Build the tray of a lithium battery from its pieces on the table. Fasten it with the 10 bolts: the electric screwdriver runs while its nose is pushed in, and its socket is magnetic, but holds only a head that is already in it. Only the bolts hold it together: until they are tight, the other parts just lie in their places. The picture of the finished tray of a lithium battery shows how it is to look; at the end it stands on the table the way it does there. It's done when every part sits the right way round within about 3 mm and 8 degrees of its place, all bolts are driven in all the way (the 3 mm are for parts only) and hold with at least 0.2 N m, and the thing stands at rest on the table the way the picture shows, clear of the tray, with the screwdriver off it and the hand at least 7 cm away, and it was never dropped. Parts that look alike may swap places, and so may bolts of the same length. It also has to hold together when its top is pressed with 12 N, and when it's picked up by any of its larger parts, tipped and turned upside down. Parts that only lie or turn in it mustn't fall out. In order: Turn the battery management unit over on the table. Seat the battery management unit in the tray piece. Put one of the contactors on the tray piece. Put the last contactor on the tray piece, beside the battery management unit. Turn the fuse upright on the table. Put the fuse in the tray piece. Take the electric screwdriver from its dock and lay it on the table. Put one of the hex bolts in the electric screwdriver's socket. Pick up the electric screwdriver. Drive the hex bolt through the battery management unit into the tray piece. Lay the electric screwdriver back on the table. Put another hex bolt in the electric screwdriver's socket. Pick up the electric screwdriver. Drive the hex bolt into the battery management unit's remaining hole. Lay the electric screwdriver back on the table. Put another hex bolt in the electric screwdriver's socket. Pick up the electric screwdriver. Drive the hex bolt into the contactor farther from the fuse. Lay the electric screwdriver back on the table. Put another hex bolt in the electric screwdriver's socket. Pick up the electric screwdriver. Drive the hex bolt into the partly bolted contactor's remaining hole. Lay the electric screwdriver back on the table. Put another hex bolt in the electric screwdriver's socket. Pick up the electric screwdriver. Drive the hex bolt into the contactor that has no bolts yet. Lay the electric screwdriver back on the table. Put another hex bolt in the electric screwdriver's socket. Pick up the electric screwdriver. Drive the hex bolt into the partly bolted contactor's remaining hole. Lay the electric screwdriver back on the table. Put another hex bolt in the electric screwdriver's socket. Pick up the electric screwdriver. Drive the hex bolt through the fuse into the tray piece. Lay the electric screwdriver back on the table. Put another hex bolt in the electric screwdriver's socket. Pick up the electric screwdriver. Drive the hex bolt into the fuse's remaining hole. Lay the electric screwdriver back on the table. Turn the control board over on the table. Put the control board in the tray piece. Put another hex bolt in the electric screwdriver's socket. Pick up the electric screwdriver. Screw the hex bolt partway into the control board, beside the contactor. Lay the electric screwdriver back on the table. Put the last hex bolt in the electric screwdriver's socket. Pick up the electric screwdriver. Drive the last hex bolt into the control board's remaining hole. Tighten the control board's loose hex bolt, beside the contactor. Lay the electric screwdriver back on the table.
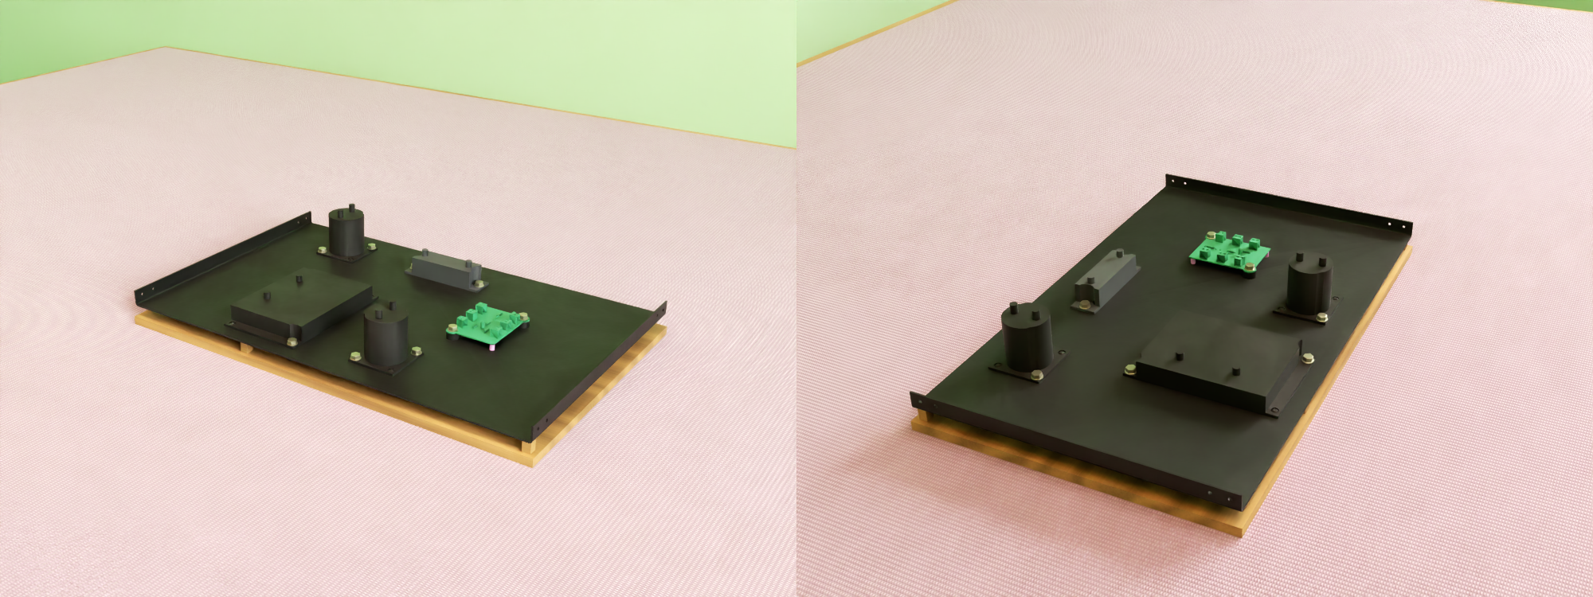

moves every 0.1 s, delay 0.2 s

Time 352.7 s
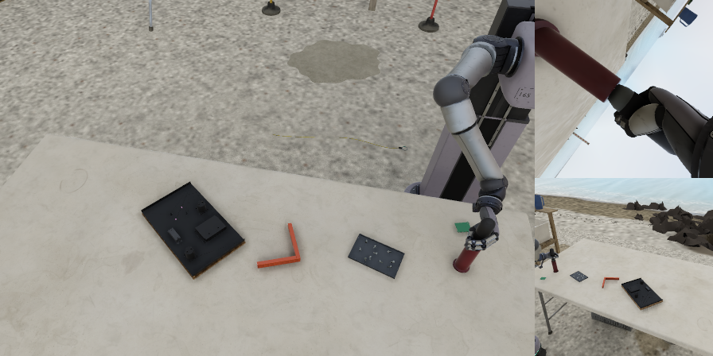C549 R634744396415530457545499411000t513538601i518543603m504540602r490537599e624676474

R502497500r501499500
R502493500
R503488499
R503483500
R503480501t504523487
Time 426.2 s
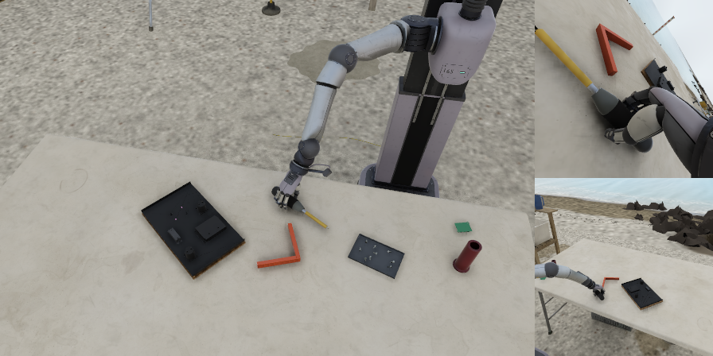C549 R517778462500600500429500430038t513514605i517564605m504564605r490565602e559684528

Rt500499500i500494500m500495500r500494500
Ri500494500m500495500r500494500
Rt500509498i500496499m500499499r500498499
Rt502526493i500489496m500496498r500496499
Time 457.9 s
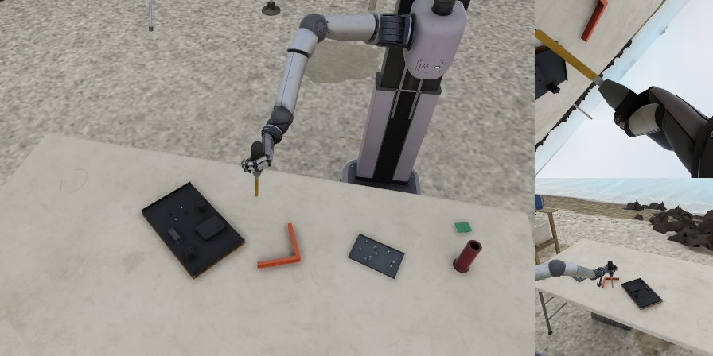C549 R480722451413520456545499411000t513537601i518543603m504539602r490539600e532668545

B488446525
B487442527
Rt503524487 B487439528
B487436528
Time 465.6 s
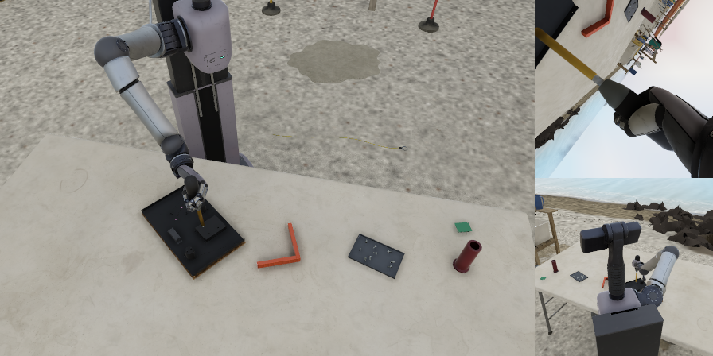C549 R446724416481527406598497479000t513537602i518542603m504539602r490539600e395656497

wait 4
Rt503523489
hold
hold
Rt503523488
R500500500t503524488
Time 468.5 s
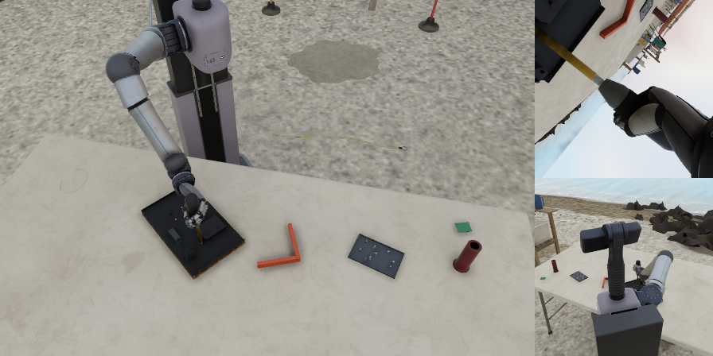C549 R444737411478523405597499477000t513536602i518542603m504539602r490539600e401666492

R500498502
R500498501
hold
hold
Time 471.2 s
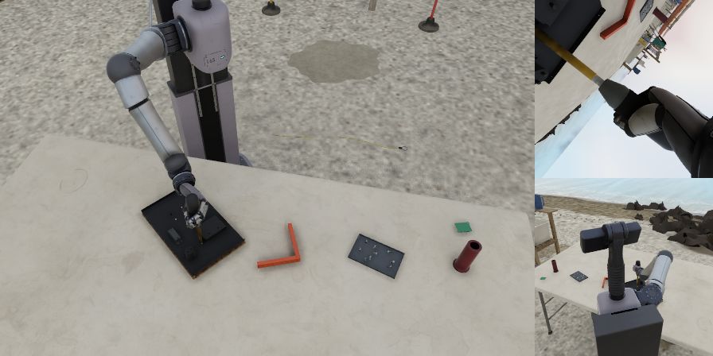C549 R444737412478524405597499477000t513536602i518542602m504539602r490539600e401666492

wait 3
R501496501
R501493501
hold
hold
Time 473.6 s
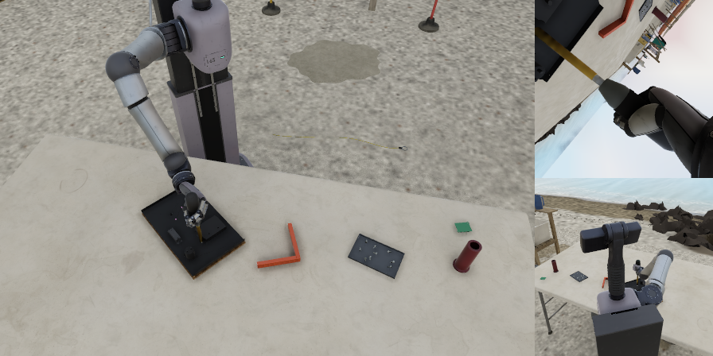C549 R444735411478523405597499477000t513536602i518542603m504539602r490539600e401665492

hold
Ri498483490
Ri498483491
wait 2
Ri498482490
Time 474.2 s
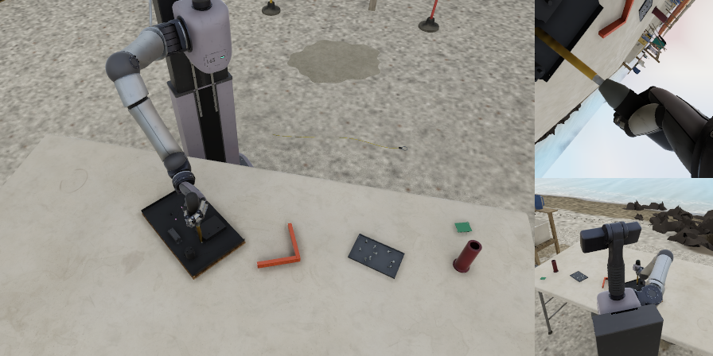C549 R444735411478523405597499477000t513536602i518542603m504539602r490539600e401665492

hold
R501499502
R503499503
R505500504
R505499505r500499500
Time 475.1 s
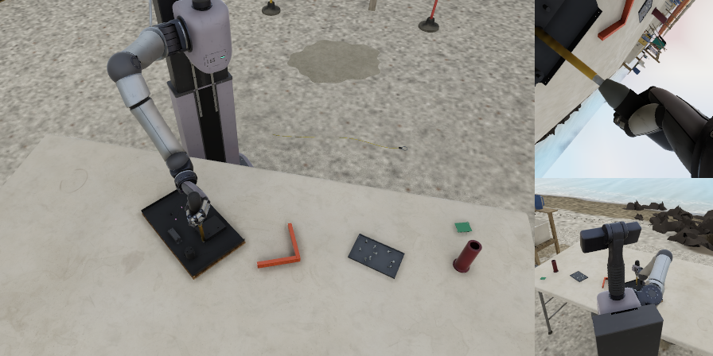C549 R446736413478523405597499477000t513536602i518542603m504539602r490539600e402665492

hold
hold
Rr500498499
hold
hold
Rr500499500
hold
hold
hold
Rr501498499
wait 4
R500499501
R500500501
R500501501
hold
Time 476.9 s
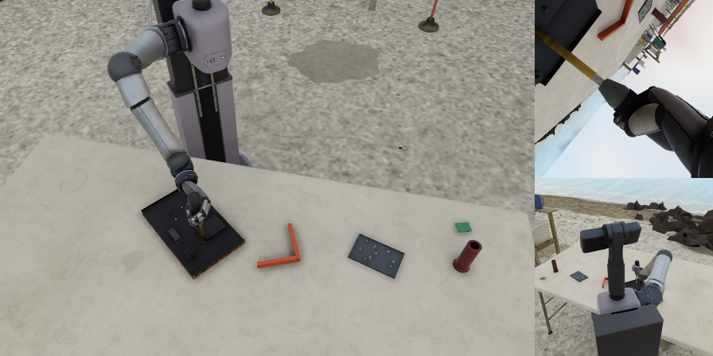C549 R446736413478523405597499477000t513536602i518542603m504539602r490539600e402666492

hold
hold
hold
hold
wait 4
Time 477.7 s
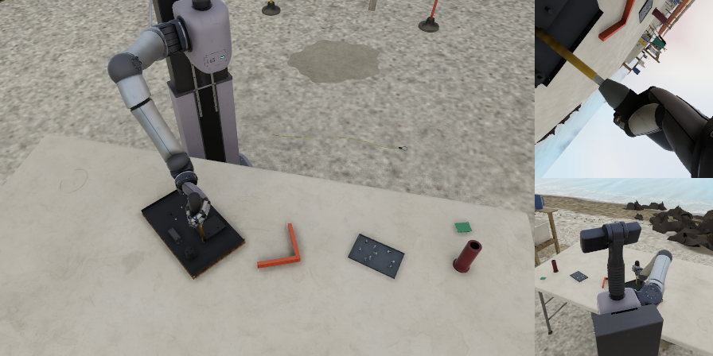C549 R446737412478523405597499477000t513536602i518542603m504539602r490539600e402666492

R501499501
R501501501
R501503502
R501505502
R500506502
R500506502
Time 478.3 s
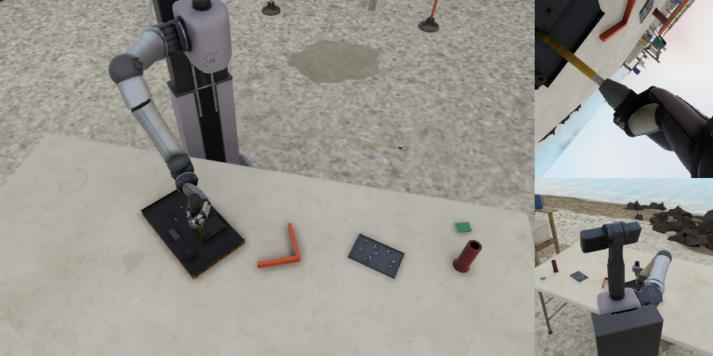C549 R446738412478523405597498477000t513536602i518542603m504539602r490539600e403667491

hold
hold
hold
R500504501
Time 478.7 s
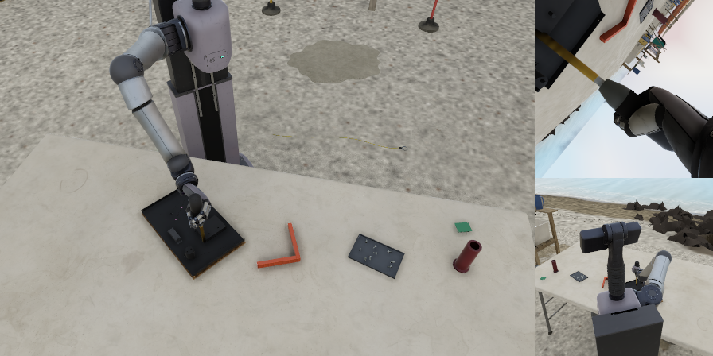C549 R446739413478524405597498477000t513536602i518542603m504539602r490539600e403667491

Rt505522489
R500504501
R500504501
hold
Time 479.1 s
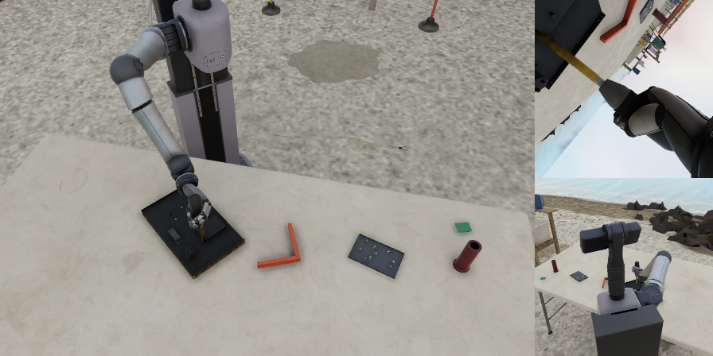C549 R446739413478524405597498477000t513536602i518542603m504539602r490539600e403668491

R500505501
hold
hold
hold
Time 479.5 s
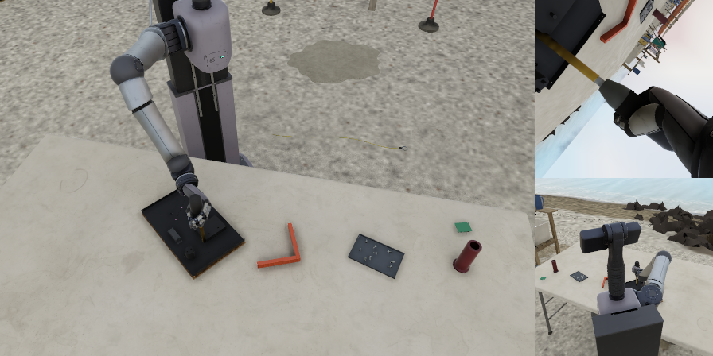C549 R446739412478524405597498477000t513536602i518542603m504539602r490539600e403668491

hold
R500504502
hold
hold
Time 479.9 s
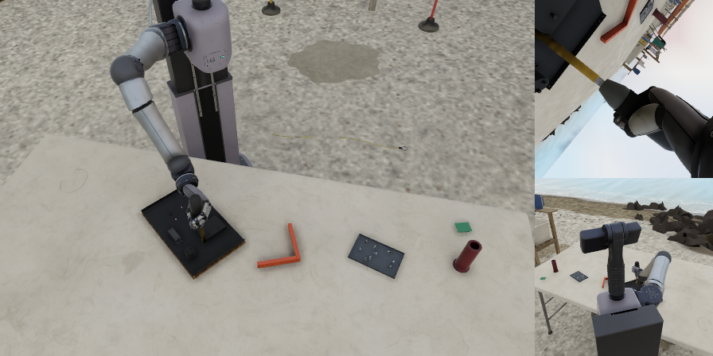C549 R446739412478524405597498477000t513536602i518542603m504539602r490539600e403668491

R500505501
Rr500498499
R500504501
hold
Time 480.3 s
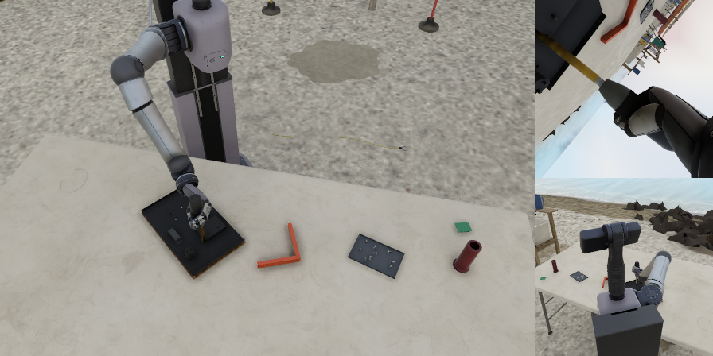C549 R446739413478524405597498477000t513536602i518542603m504539602r490539600e404668491

Rt505523489r500499500
R500504501
R500505501
hold
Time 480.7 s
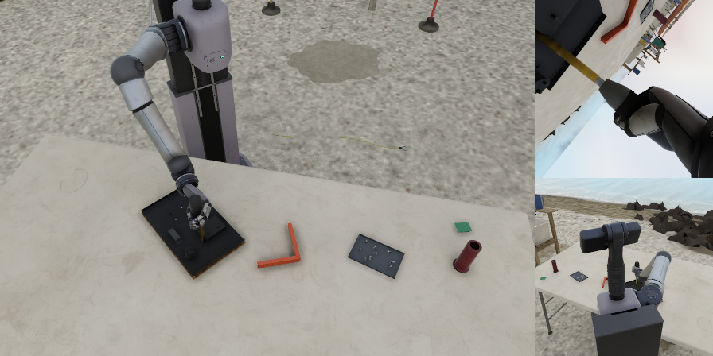C549 R446739412478524405597498477000t513536602i518542603m504539602r490539600e404668491

R500504502
hold
hold
R499504501
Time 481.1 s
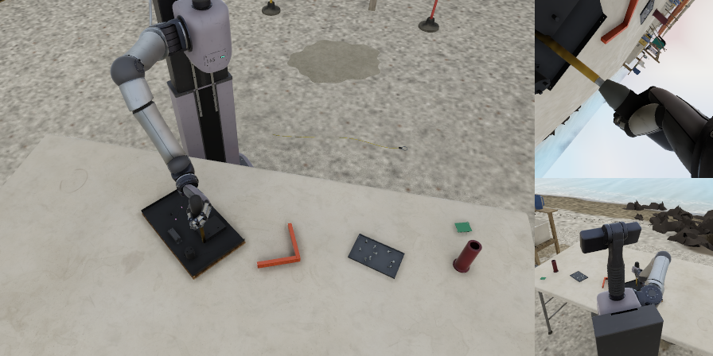C549 R446740413478524405597498477000t513536602i518542603m504538602r490539600e404668491

Rr501498499
R500505501t506524488m500497498
hold
hold
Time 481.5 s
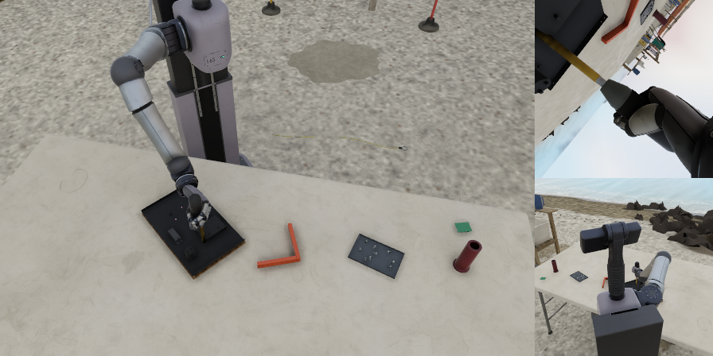C549 R446740412478523405597498477000t512536602i518541603m504538602r490538600e404669491

hold
R500504502
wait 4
Re600481509
hold
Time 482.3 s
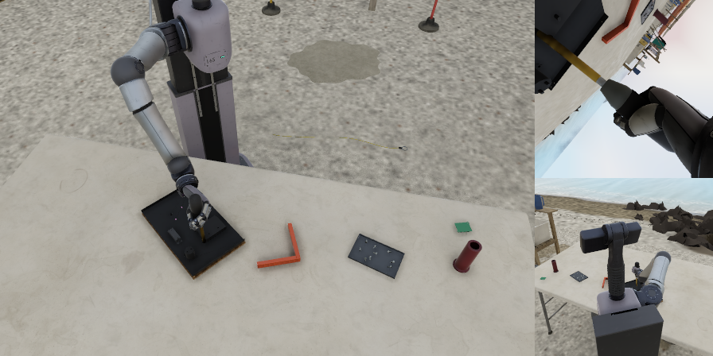C549 R446740412478523405597498477000t512536602i518541603m504538601r491538600e404669491

Rt506529482i499486492r500500501
hold
R499501497
R498498502t506527483i499485492r500497499
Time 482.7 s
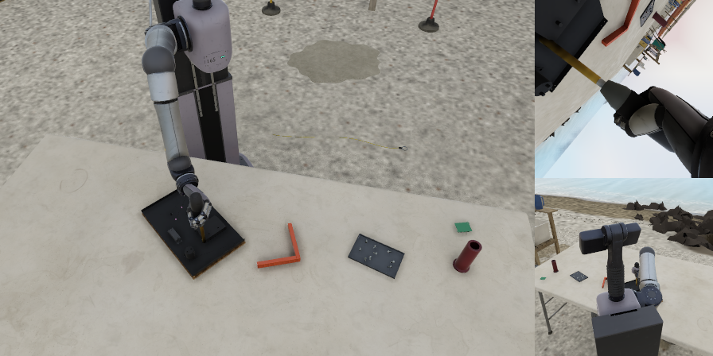C549 R447740412479523405597499478000t512537601i517542603m504539601r490539601e428663493

R500495504t506527484r500497498
R502492503r500497498
R501490502
R501483502r500499500
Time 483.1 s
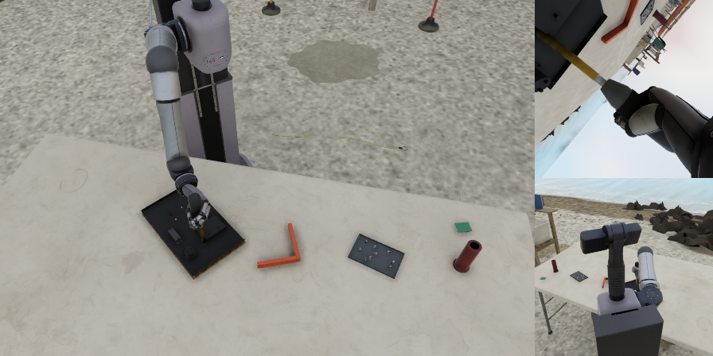C549 R446739413478523405597499477000t512538601i518542603m504539601r490537600e429662494

R501476503t505525485i498484491
R501473502
R501471500i498483491
R500468499501500499500
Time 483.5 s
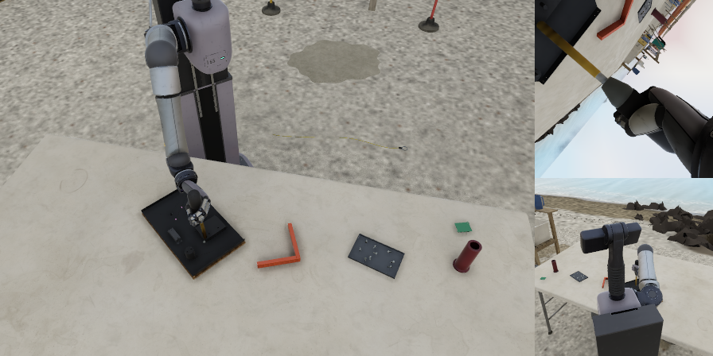C549 R446733413478523405597499477000t512539601i518542603m504539601r490537600e429657496

R500468500t505524486
R500477502i498482490
R500488502
hold
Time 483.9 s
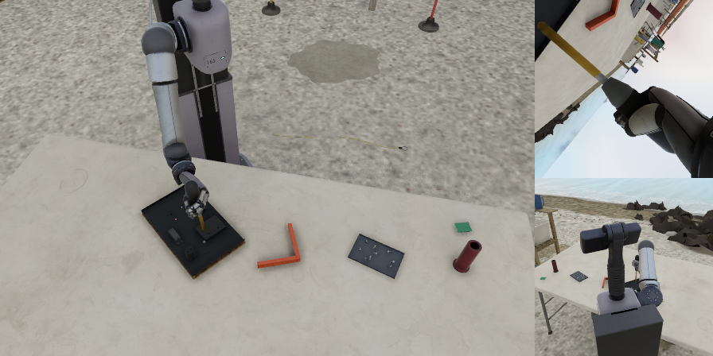C549 R446723412478523405597498477000t512539601i518543603m504539601r490537600e427650499

Ri498482490
hold
Rt504523487r501498499
hold
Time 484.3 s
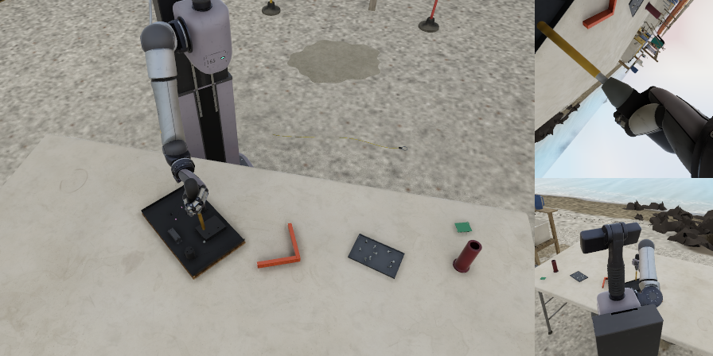C549 R446723412478524405597498477000t512539601i518542603m504539601r490537600e427649499

hold
hold
Ri498482489
hold
hold
Ri498483490
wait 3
R501496502
R501489503i498482490
R502481504t504523488
R501482503r500498499
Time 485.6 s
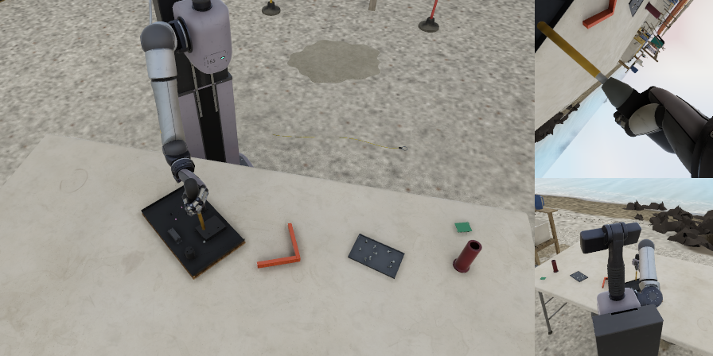C549 R446723412478524405597498477000t512539601i518542603m504539601r491537600e427649500

R501489503
hold
Rt504523487
hold
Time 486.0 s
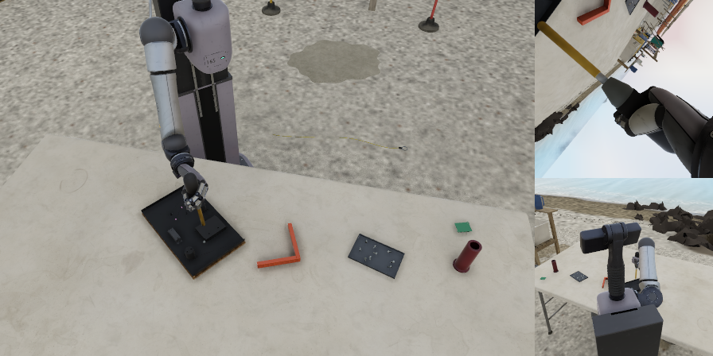C549 R446718413478524405597498477000t512539601i518542603m504539601r490536599e427646502

hold
Ri498481489
B501502498
Rt504522488 B503508492
B505517485
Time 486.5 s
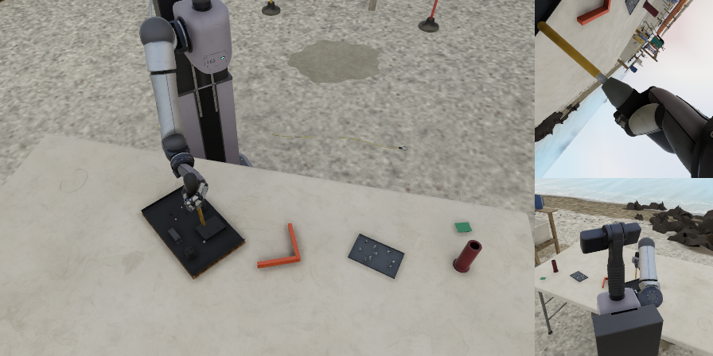C549 R446718413478524405597498477000t512539601i518542603m504539601r490536599e427646502

B508526477
B511533470
B514540464
B516546458
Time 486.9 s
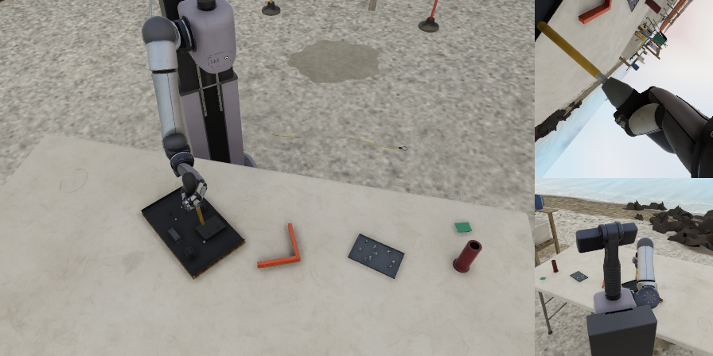C549 R445718414473524407596498472000t512539601i518542603m504539601r490536599e432646505

B519552453
R501498501i498481488 B521556448
B522560445
B523562443
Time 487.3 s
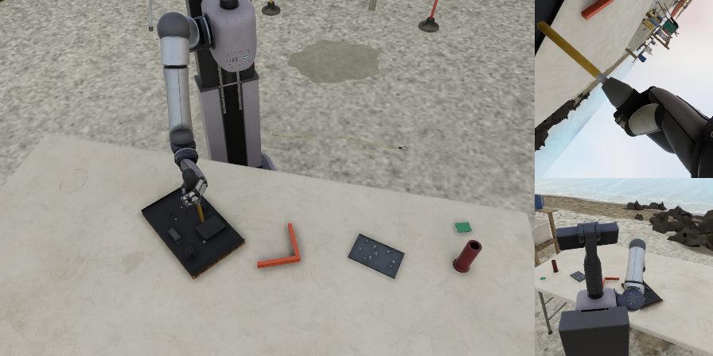C549 R444718418461524411591498459000t512539601i518542603m504539601r490536599e443646509

B524564441
B524565440
B524564440
B523563442
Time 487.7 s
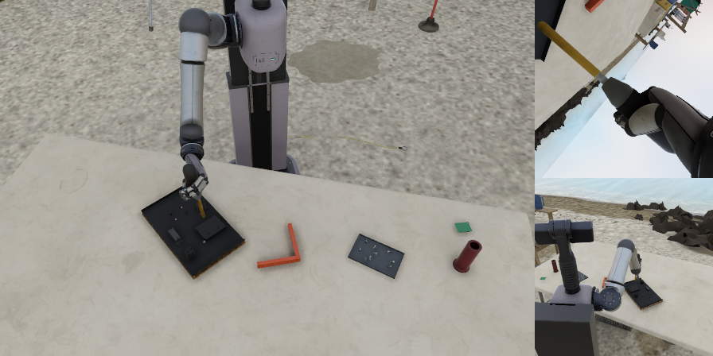C549 R442718423446524419583498444000t512539601i518541603m504539601r490536599e458646513

Rt504522489 B522560445
B520556448
B519552452
Rt504522488 B517547458
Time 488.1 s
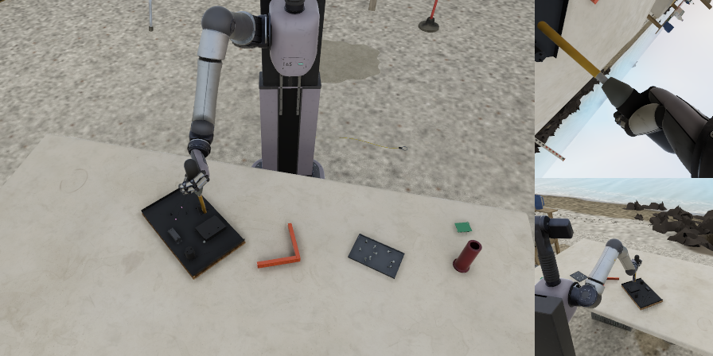C549 R441718428434524429573498432000t512539601i518541603m504539601r490536599e469646514

B514540463
B511533470
B508525477
B506517484
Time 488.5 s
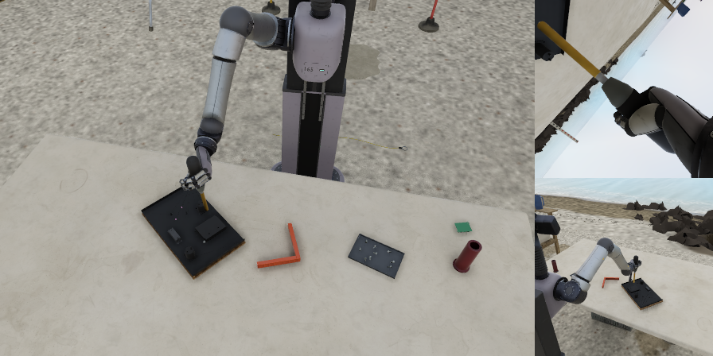C549 R442718432424523439562498422000t512538601i518541603m504539601r490536599e482646514

B503509491
hold
hold
hold
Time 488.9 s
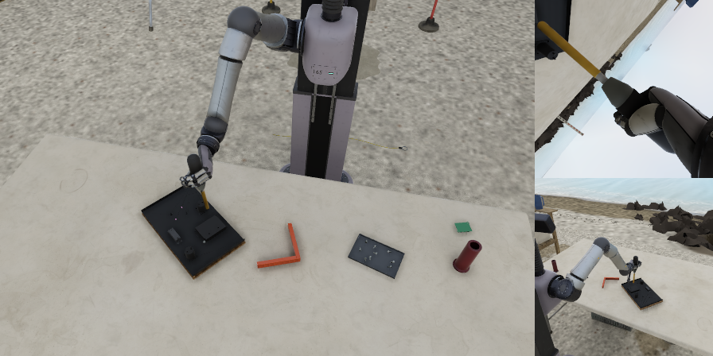C549 R441718433422523442559498419000t512538601i518541603m504539601r490536599e484646514

hold
hold
Rt504522489
Rr501498499
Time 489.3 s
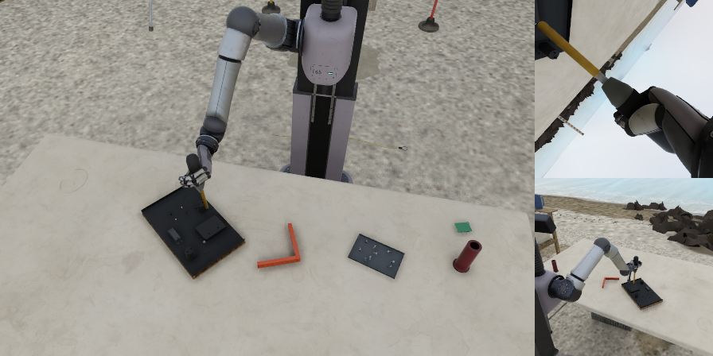C549 R441718433422524442559498419000t512538601i518541603m504539601r490536599e484646514

hold
hold
Ri498481488r500499499
hold
hold
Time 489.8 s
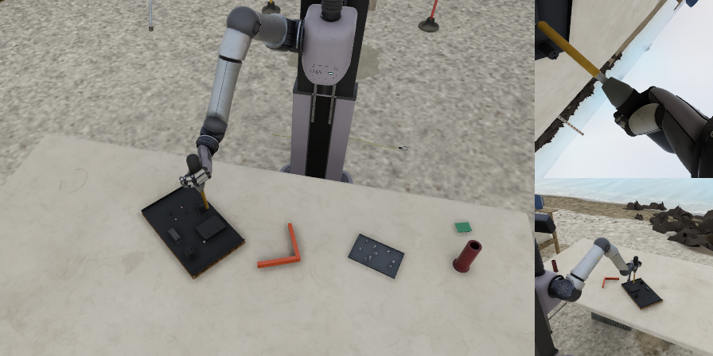C549 R441718433422524442559498419000t512538601i518541603m504539601r491536599e484646514

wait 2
Re492500504
Re482501510
Re474502515
Rr499500500e470504518
R512497504502504496500e484497515
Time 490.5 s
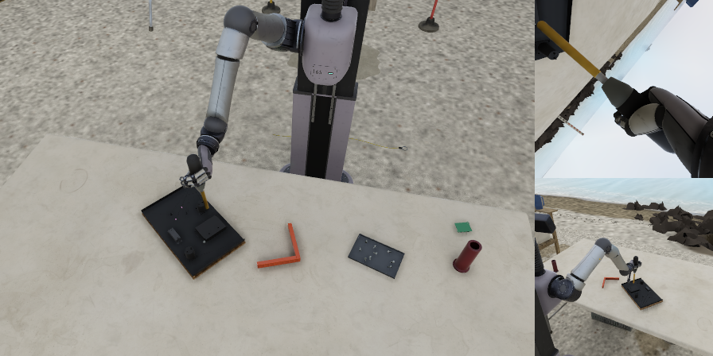C549 R441718433422524442559498419000t512538601i518541603m504539601r491536599e480646516

R531496510506510490500r500499500
R548497516510516485500r501498499
R556498518511519482500r501497499
R556500519510521480500r501498499e553474496
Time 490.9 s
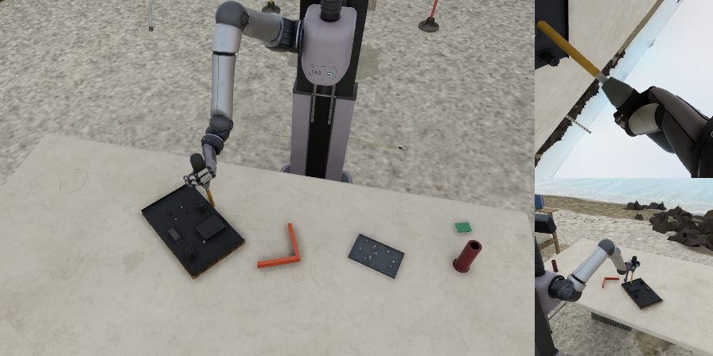C549 R448718436419534452551497414000t512538601i518541603m504539601r490536599e481642519

R555501518509521479500r500499500
R554500518508522478500i498480488
R556500518506522478500e558485504
R557500518505522477500
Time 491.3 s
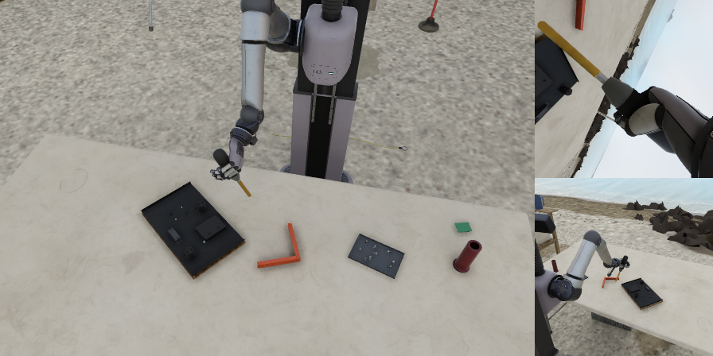C549 R467720443421557476528498404000t512538601i518541603m504539601r491536599e499634518

R557502517503522477500t503522489e539491508
R553506516502522476500e519495506
R548514516500523475500
R541523516498525473500i498480487
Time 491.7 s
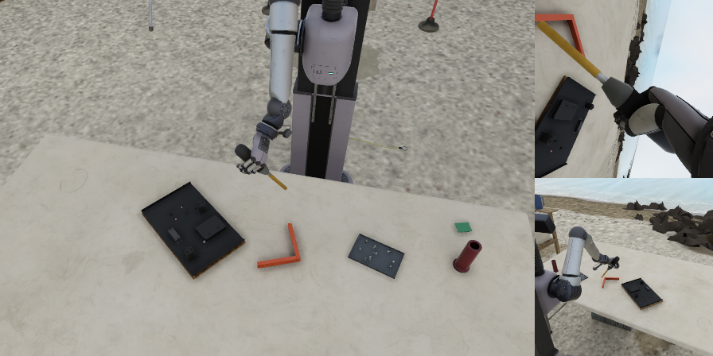C549 R486722449436577497502498400000t512538601i518541603m504539601r490536599e513630521

R535533516496526472500
R531540515494527472500t503521489
R529542514492527472500
R528543514489527473500
